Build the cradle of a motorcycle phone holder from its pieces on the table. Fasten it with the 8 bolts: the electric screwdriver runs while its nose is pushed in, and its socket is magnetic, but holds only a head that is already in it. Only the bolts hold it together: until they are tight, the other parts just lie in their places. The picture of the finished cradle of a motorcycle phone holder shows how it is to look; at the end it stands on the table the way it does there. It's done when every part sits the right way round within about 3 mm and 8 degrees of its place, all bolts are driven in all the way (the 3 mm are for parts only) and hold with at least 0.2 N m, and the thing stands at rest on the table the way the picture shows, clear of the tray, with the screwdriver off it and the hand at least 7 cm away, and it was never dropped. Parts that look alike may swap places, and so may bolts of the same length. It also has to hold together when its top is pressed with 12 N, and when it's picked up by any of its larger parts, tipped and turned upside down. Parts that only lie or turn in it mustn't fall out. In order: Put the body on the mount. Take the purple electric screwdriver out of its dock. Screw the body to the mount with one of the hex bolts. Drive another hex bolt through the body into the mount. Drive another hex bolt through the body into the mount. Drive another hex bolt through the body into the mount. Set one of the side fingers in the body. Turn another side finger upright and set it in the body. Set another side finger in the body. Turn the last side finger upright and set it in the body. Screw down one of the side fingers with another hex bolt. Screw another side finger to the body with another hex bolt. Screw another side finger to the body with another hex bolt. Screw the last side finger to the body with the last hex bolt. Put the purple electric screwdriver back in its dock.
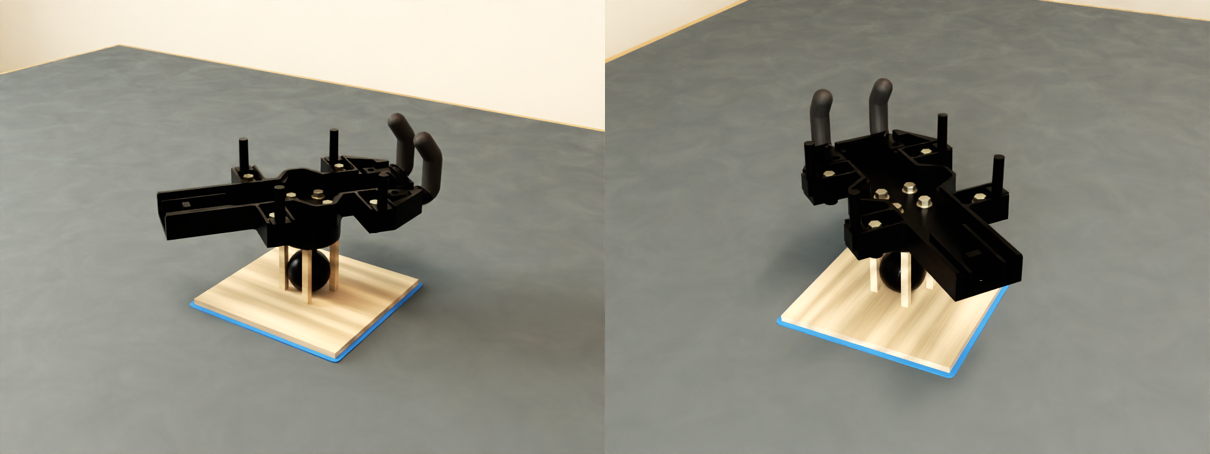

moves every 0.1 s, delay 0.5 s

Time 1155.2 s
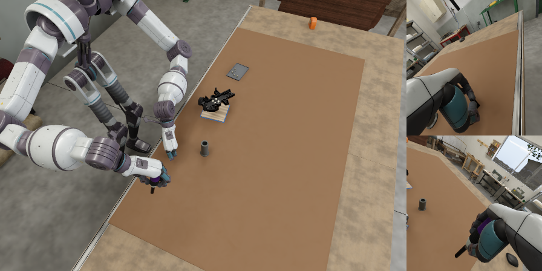C553 R454732378501600500600499501025t522537652i534582654m509583653e322696409 L457810457500600500467500594000t525453632i528430634m509445579e465757596

L500499500
hold
hold
hold
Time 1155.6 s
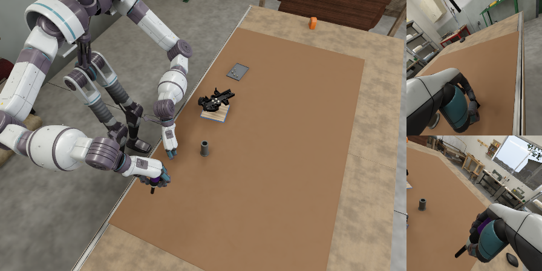C553 R454732378501600500600499501025t522537652i534582654m509583653e322696409 L457808457500600500467500594000t525453632i528430635m509444578e465756596

hold
hold
hold
hold
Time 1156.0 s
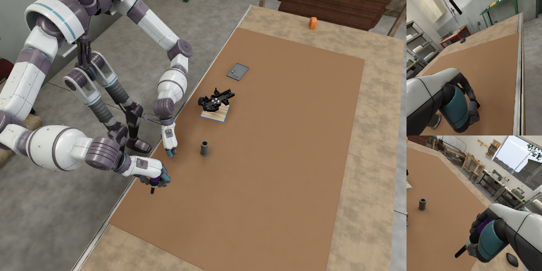C553 R454732378501600500600499501025t522537652i534582654m509583653e322696409 L457806457499600500467500594000t525453632i528430635m509444578e466756596

L500499500t501495498
L500495501
L500490502t501496498i500504498
L502481506500499500500
L503473509
Rt503523492 L505465514500498500500t501497499e514487510
L507460519
L509456523500498500500i501503499
L510457526501498501500
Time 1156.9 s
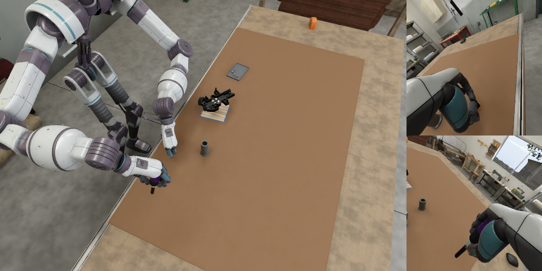C553 R454732378501600500600499501025t522537652i534582654m509583653e322696409 L457804457500600500467500594000t525453632i528430635m509444578e466755596

L509459527501498501500
Rt502522492 L510463528501498500500e515484520
L512469531501497500500
L514477535
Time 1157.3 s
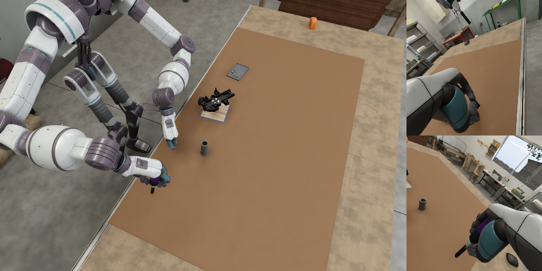C553 R454732378501600500600499501025t522537652i534582654m509583653e322696409 L458793461500600499465500594000t525453633i527430635m509444578e471751600

L516488541501498501500
L518494545501497500500e506494545
L518498548
L518500549500498500500
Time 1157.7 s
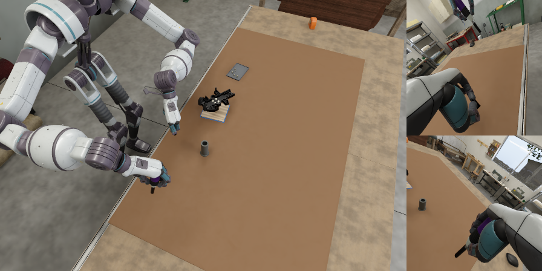C553 R454732378501600500600499501025t522538652i534583654m509583653e322696409 L462774473500600499462501592000t525453633i528430635m509444578e477746608

L519501548500497501500
L520501547501497501500e499490550
L519501546501497500500
L519501547501497500500
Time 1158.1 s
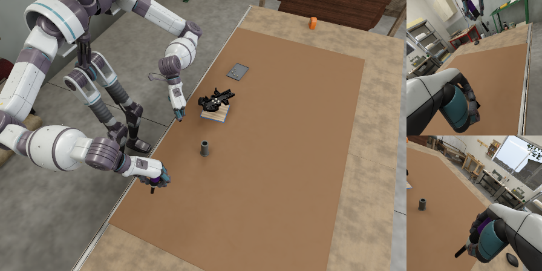C553 R454732378501600500600499501025t522537652i534582654m509583653e322696409 L468768487500600499459500591000t525453633i528430635m509444578e480742623

L519501547500497500500
L520503547500497500500e490484550
L518507545500497500500
L516511544500497500500
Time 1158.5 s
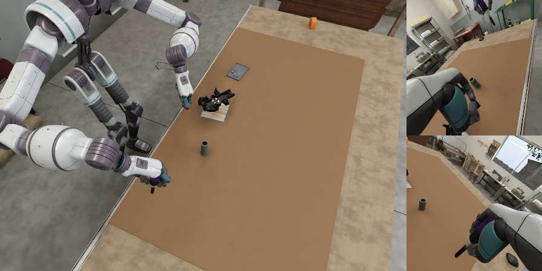C553 R454732378501600500600499501025t522537652i534582654m509583653e322696409 L476768509499600499455501589000t525453633i528430635m509444578e479740645

Rt501522492 L514516542501497500500
L514517538501497500500
Rt501522493 L512521529
L509524520500498501500
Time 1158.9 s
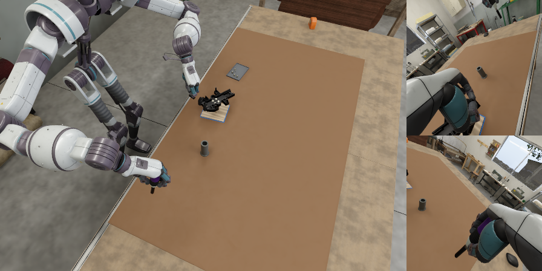C553 R454732378501600500600499501025t522537652i534582654m509583653e322696409 L484768528500600499451501587000t525453633i528430635m509444578e476735665

L506524509e493500509
L505521502
L504515498500500499500
L501510498
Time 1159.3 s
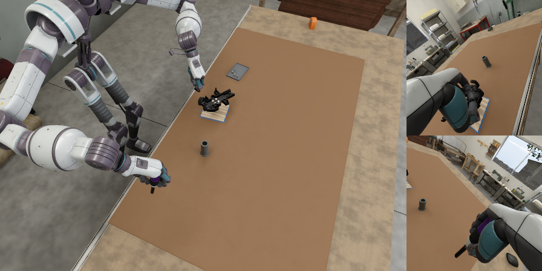C553 R454732378501600500600499501025t522537652i534582654m509583653e322696409 L491774546500600500447501585000t525453633i528430635m509444578e469729683

L500504500
L500501501
hold
L500500500
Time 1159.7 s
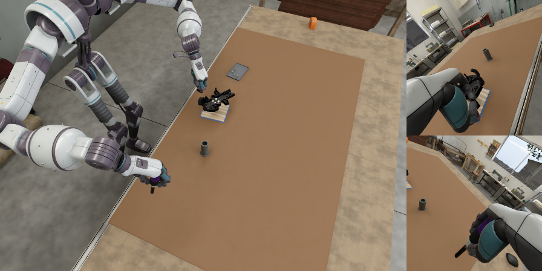C553 R454732378501600500600499501025t522537652i534582654m509583653e322696409 L494783551499600499446500584000t525453633i528430635m509444578e466729688

hold
hold
hold
hold
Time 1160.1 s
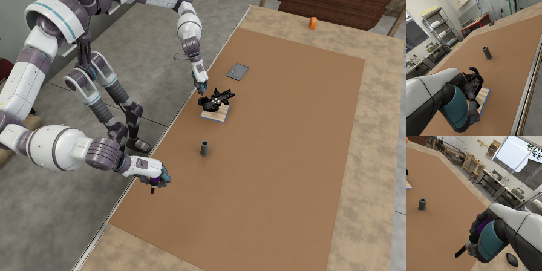C553 R454732378501600500600499501025t522537652i534582654m509583653e322696409 L494786550500600500446500584000t525453633i528430635m509444578e465730687

hold
hold
hold
Li500504498
hold
hold
Ri498490497
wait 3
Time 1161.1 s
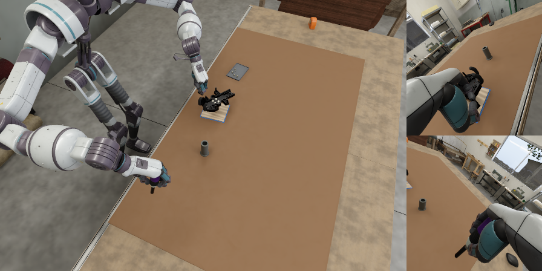C553 R454732378501600500600499501025t522537652i534582654m509583653e322696409 L494786550500600500446500584000t525453633i528430635m509444578e465730687

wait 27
Lt501497499
hold
hold
hold
hold
hold
hold
hold
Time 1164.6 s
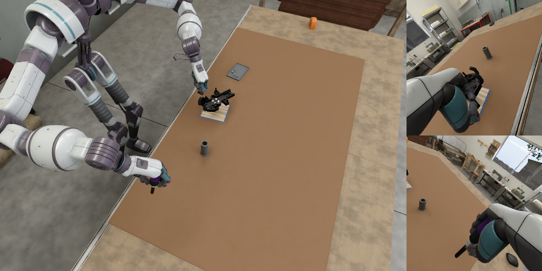C553 R454732378501600500600499501025t522537652i533582654m509583653e322696409 L494786550500600500446500584000t525453633i527430635m509444578e465730687

hold
hold
hold
hold
hold
Rt501523492
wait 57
Lt500497499
hold
hold
hold
hold
hold
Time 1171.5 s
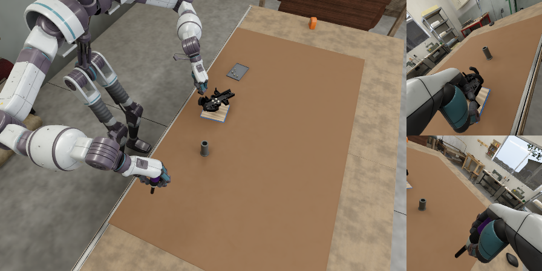C553 R454732378501600500600499501025t522537652i533582654m509583653e322696409 L494786550500600500446500584000t525453633i527430635m509444578e465730687

L501500500499500500500
L502501498497499500500
L502502497496498500500
L502502496495498500500t501497499
L503502496495498500500
L503503496
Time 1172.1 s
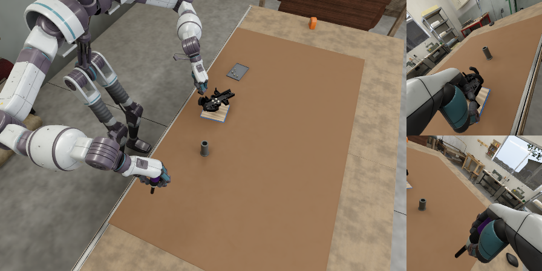C553 R454732378501600500600499501025t522537652i533582654m509583653e322696409 L494786550500600499446501584000t525453633i527430635m509444578e465730687

L502503496
L502501496
L501501497
L500500498499501500500
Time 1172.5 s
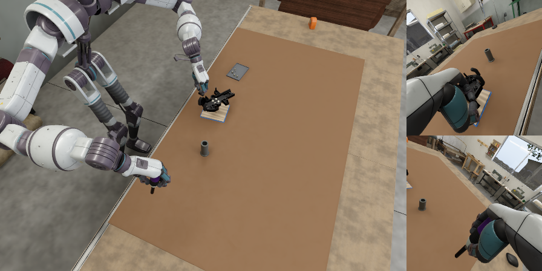C553 R454732378501600500600499501025t522537652i533582654m509583653e322696409 L495787549500600494444505583000t525453633i527430635m509444578e464732688

L499500499499503500500
L499500500500506500500
L500500500500509500500
L502500500500512500500
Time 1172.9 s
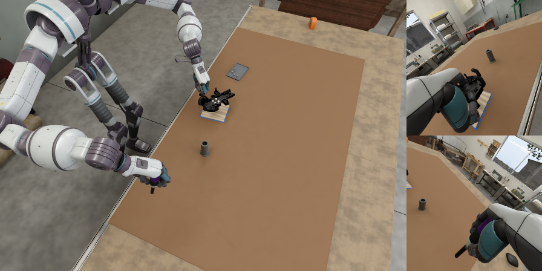C553 R454732378501600500600499501025t522537652i533582654m509583653e322696409 L496787547500600492443507582000t525453633i527430635m509444578e464733687

L504500500500515500500
L505500500500517501500
L505500500500517501500
L506500499500513501500
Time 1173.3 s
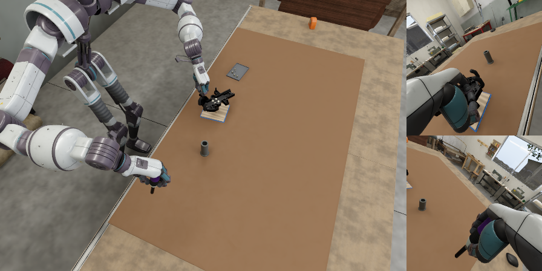C553 R454732378501600500600499501025t522537652i533582654m509583653e322696409 L496788546500600492448507585000t525453633i527430635m509444578e464732687

L505500497500510500500
L504500496
L504500496500501500500
L503500496500499501500
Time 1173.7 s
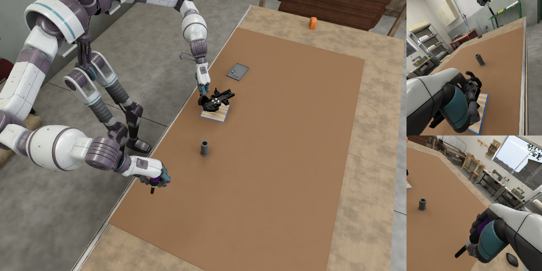C553 R454732378501600500600499501025t522537652i533582654m509583653e322696409 L498788546498600492468507594000t525453633i527430635m509444578e467728687

L503499496
L503500495
L503501495
L503501495
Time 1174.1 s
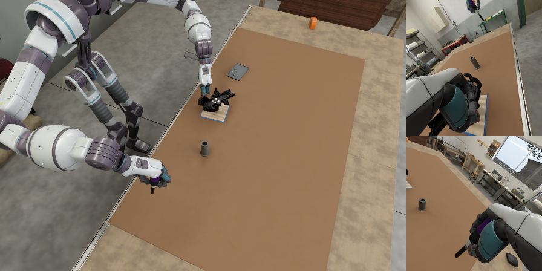C553 R454732378501600500600499501025t522537652i533582654m509583653e322696409 L500788545497600493479507598000t525453633i527430635m509444578e470726685

L503501496e503499497
hold
L501500499
L501500500
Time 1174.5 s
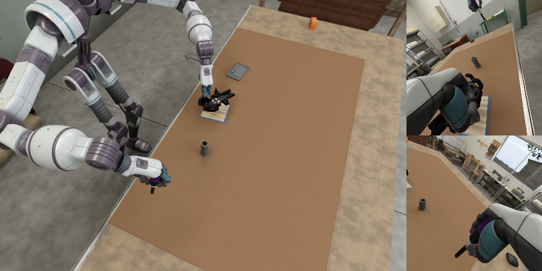C553 R454732378501600500600499501025t522537652i533582654m509583653e322696409 L501788543497600493479507597000t525453633i527430635m509444578e471727683

L501501500
hold
hold
hold
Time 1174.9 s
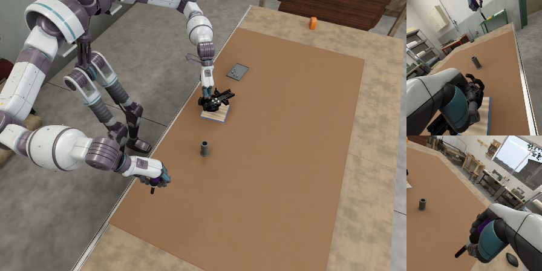C553 R454732378501600500600499501025t522537652i533582654m509583653e322696409 L502788542497600493478506597000t525453633i527430635m509444578e472727681

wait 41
Rt502522493
hold
hold
hold
hold
hold
hold
hold
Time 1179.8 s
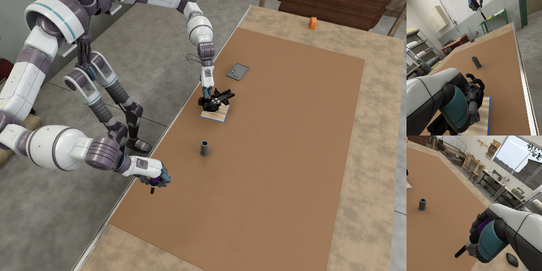C553 R454732378501600500600499501025t522537652i533582654m509583653e322696409 L502789542497600493478507597000t525453633i527430635m509444578e472727681

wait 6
Lt500498499i500502499
Lt500499500i500501500
Lt500501500i500499500
Lt500501500
Lt500502500i500499500
Li500499500
Lt501502500i500498500
hold
Lt500503500i500497500m500501505
Lt499504500i499495500m500501507
Lt499504500i499496500m500500507
Lm500500507
Lm500500507
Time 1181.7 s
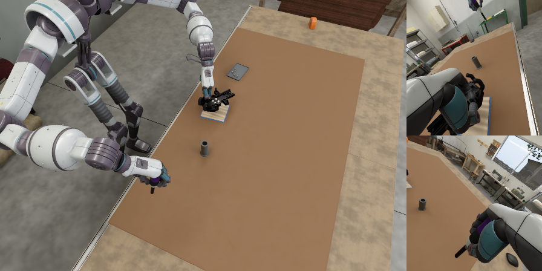C553 R454732378501600500600499501025t522537652i533582654m509583653e322696409 L502789542497600493478507597000t525456633i527428635m509444578e472727681

Lm500501506
Lt500502500i500498500
L500499500t500502500
L499496500
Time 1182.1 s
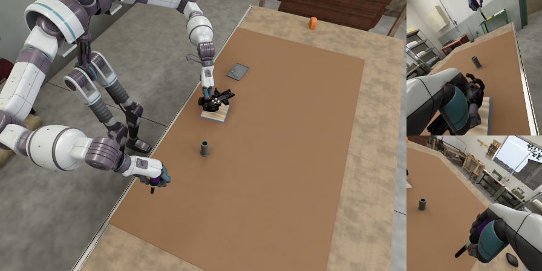C553 R454732378501600500600499501025t522537652i533582654m509583653e322696409 L502789542497600493478507597006t525460633i526423635m509445585e472727681

L499493500
L499487500
L499480500
L500475500
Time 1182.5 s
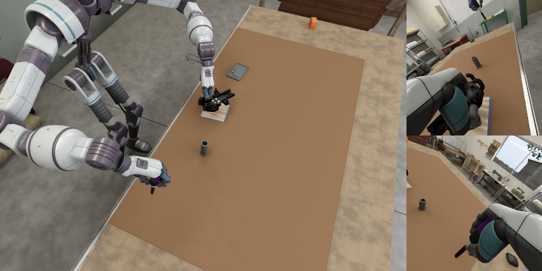C553 R454732378501600500600499501025t522537652i533582654m509583653e322696409 L502789542497600493478507597007t524462633i526422635m509446592e472727681

L500473501
L500476500
L500483499
L500491499
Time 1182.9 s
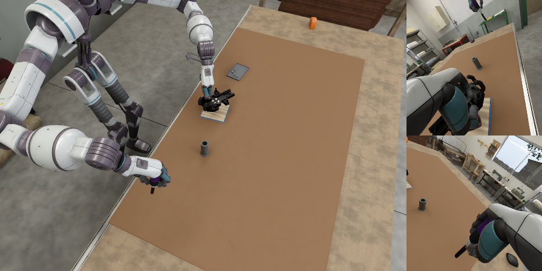C553 R454732378501600500600499501025t522537652i533582654m509583653e322696409 L502786542497600492478507597009t524463633i526420635m509446593e472726681

L500496500
hold
hold
hold
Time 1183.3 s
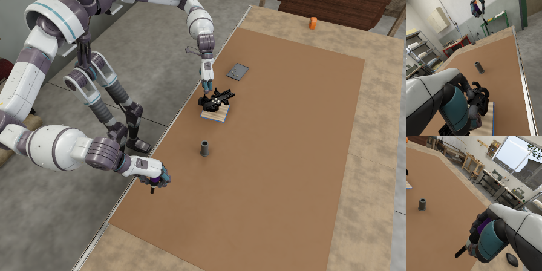C553 R454732378501600500600499501025t522537652i533582654m509583653e322696409 L502775542497600492478507597009t524463633i526420635m509446593e474722682

hold
hold
hold
hold
B500503500
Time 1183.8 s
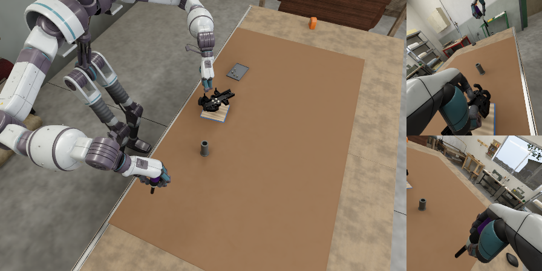C553 R454732378501600500600499501025t522537652i533582654m509583653e322696409 L502773541497600493478507597009t524463633i526420635m509446593e474722682

B500508500
B500513500
L501500502 B500518500
B500523500
B499527500
B499530500
B500533500
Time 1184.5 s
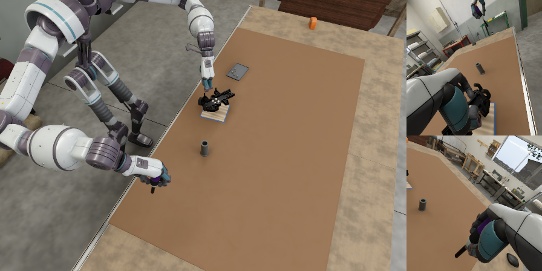C553 R454732379501600500600499501025t522537652i533582654m509583653e323696410 L502773543497600493478506597009t524463633i526420635m509446593e475722683

B500536500
B500538500
B499539501
B499539501
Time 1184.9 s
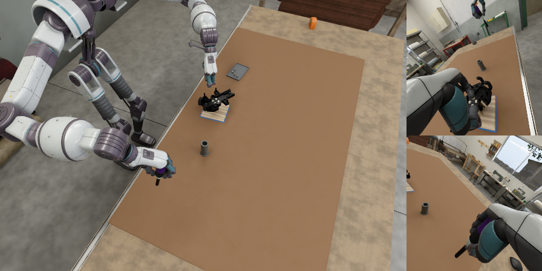C553 R459732388501600500600499501025t522537652i533582654m509583653e326696418 L507773552497600493478506597009t524463633i526420635m509446593e478722691

B499539500
B500538500
B500536500
B500534500
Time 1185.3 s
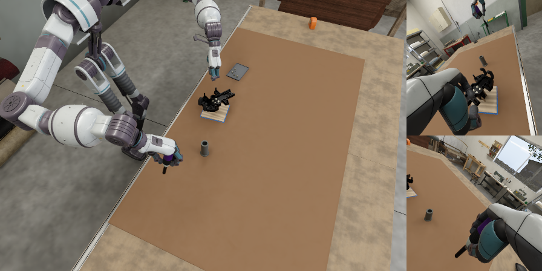C553 R465732402501600500600499501025t522537652i533582654m509583653e332696432 L513773566497600493478506597009t524463633i526420635m509446593e484722704

B500532500
B500528500
B499524500
B499520500
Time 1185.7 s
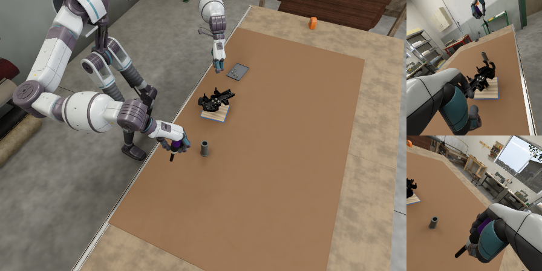C553 R471732417501600500600499501025t522537652i533582654m509583653e339696446 L519773581497600492478507597009t524463633i526420635m509446593e490722719

B500515500
B500510500
B500505500
hold
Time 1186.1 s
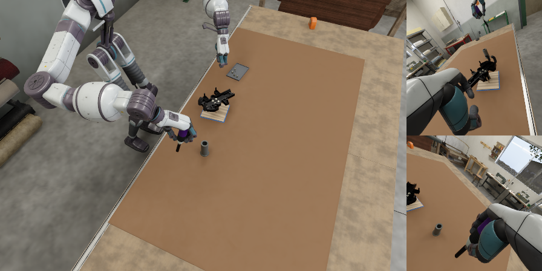C553 R477732429501600500600499501025t522537652i533582654m509583653e344696458 L524773592497600492478507597009t524463633i526420635m509446593e496722731

hold
hold
hold
hold
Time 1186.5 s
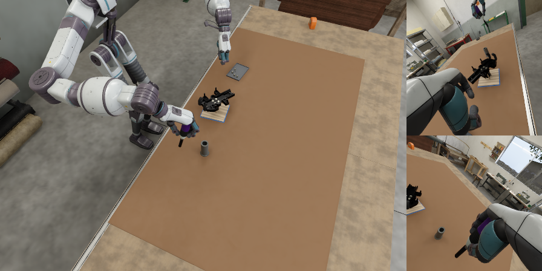C553 R479732434501600500600499501025t522537652i533582654m509583653e347696465 L527773598497600492478507597009t524463633i526420635m509446593e498722737

hold
hold
hold
hold
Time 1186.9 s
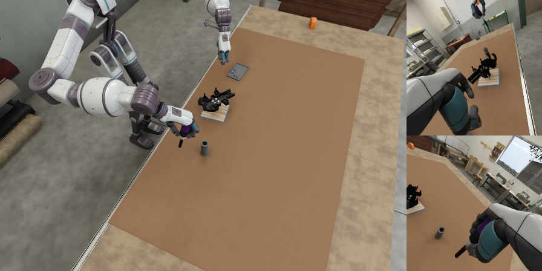C553 R479732433501600500600499501025t522537652i533582654m509583653e347696465 L526773597497600493478506597009t524463633i526420635m509446593e499722738

hold
hold
hold
hold
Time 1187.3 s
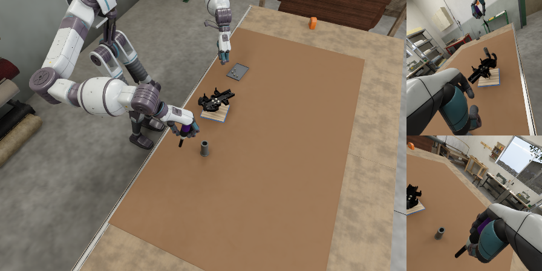C553 R479732434501600500600499501025t522537652i533582654m509583653e347696465 L526773597497600493478507597009t524463633i526420635m509446593e499722738

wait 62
L501501502500499500500t500496500i500503500
L504505505500496500500t500498500i500501500
L508510510500491500500t500497499i500503499m500500498
L513518517500485500500t500496498i500503498m500501496
L517525523500480500500t500496499
L521531528500475500500i500502499m500500496
L524533531500471499500i500502500m500500496
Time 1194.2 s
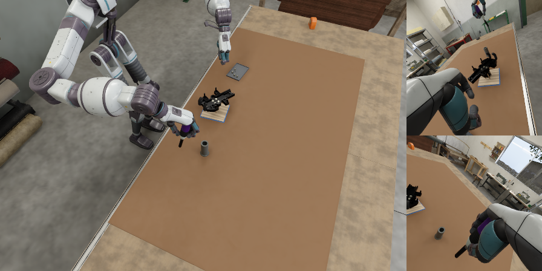C553 R479732434501600500600499501025t522537652i533582654m509583653e347696465 L527773598497600493477506597007t524461633i526422635m509446593e498722738

L526534534500470499500t500499500m500500496
L526533534501471499500t500498500i500502500m500500496
L524531531502472500500t500502501i500499501m500500503
L521528526504475500500m500499508
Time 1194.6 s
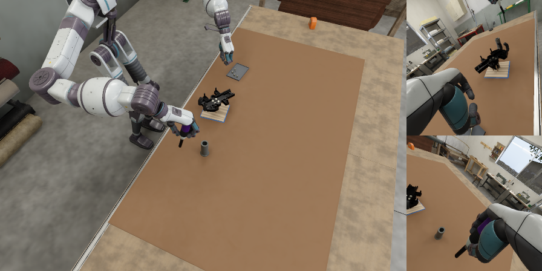C553 R479732434501600500600499501025t522537652i533582654m509583653e347696465 L533782605498600492456506590001t524457632i527425634m509447589e494724742

L517524520505480500500e496512494
L513520515505486500500m500499505
L508513510503491500500i500500501
L504509506502494501500
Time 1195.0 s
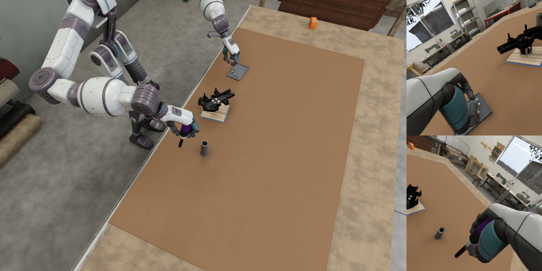C553 R479732434501600500600499501025t522537652i533582654m509583653e347696465 L542794617500600492427505568000t524456632i527427634m509446584e486729748

L502503503
hold
L500500500501500499500
hold
